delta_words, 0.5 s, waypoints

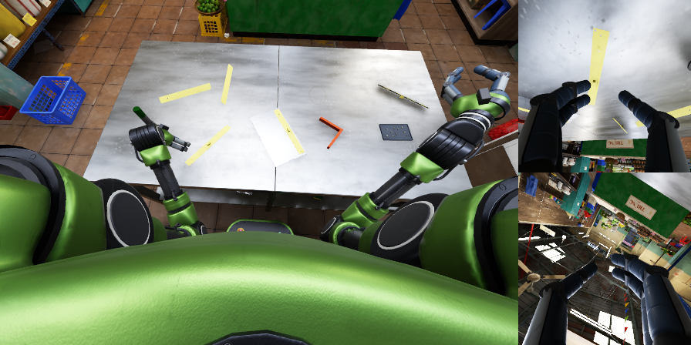R 544 347 410, 23 3 97, -80 57 18, 19, tips 0 -19 146, 12 17 147, -12 17 147. L -335 676 401, 25 92 30, -82 3 58, 40, tips 0 29 145, 12 -28 147, -12 -28 147. Base. Camera 1559, 0 93 36, 100 0 0

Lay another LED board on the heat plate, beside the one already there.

R right 0 tipaway 0 close 1t500500500i500500500m500500500 L right 28 down 69 away 1 tipnear 17 cw 6 tipleft 15 open 1t500500500i500500500m500500500
